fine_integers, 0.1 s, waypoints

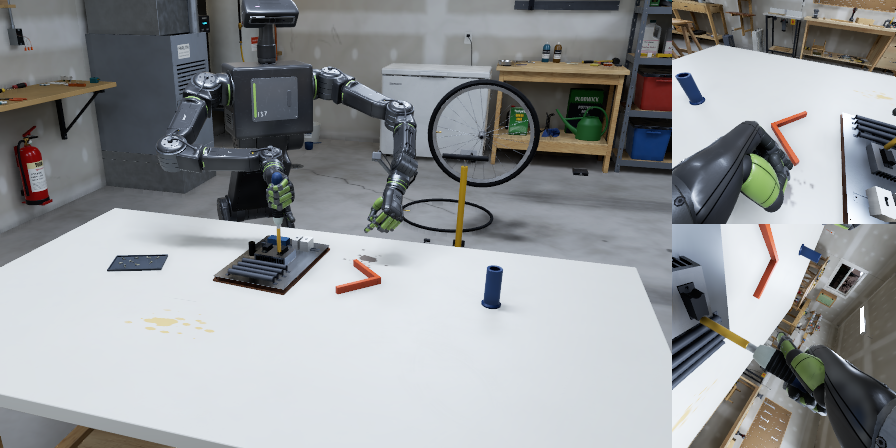R 623 -196 953, 60 -75 -27, 76 64 -8, 0, tips 65 97 77, 21 31 75, 5 28 63, -11 28 61, -27 38 70. L 638 96 857, -17 -61 -77, -98 15 10, 0, tips 21 -44 80, 17 -47 124, 6 -44 74, -10 -40 66, -22 -38 60. Base. Camera 2035 -606 1476, -86 37 -36, 39 92 0
62286,-19649,95324,7439,17444,-6791,0,6463,9705,7718,2095,3140,7536,533,2828,6329,-1103,2778,6091,-2731,3774,7034,63794,9555,85736,16734,-18779,4902,0,2145,-4409,8043,1735,-4698,12406,611,-4353,7430,-1028,-4009,6559,-2219,-3850,5956,0,0,0

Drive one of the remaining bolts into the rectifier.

62229,-19637,95394,7443,17557,-6666,50,6498,9558,8041,2141,3228,7142,545,3068,5890,-1080,3020,5739,-2745,3874,6806,63808,9543,85737,16736,-18777,4894,0,2151,-4410,8032,1688,-4688,12398,616,-4344,7495,-1031,-4009,6449,-2218,-3844,5955,-19,-33,-4
